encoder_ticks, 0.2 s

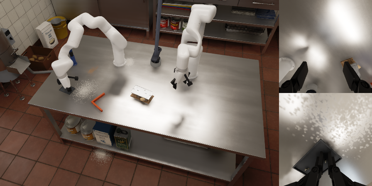R joints -40 30 6 111 0 42 -158, 501 -623 789, -1 7 -100, 84 55 3, 11. L joints -3 -24 11 143 5 61 55, 400 271 971, 0 0 -100, 77 -64 0, 84. Camera 1519 353 2156, -62 -22 -76, -28 96 -4
1591,2386,2116,3316,2052,2526,245,11,2019,1777,2177,3671,2107,2740,2678,84

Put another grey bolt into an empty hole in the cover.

1588,2388,2118,3314,2055,2527,242,0,2019,1777,2177,3670,2107,2740,2678,84
